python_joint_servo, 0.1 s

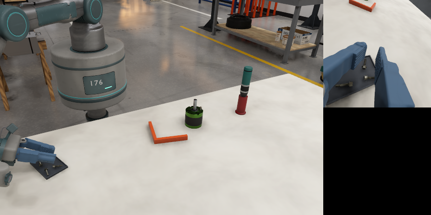R joints 48 81 63 48 89 26, 522 -273 62, 21 89 -40, 98 -21 4, 22. Torso joints 255. Base. Camera 1274 -270 635, -77 40 -50, 46 89 1
arm.servo_j([0.843, 1.416, 1.101, 0.846, 1.556, 0.454])
arm.gripper.move(0.022)
torso.move(0.255)
base.move(0.000, 0.000, 0.000)

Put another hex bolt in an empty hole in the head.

arm.servo_j([0.841, 1.477, 1.040, 0.825, 1.615, 0.386])
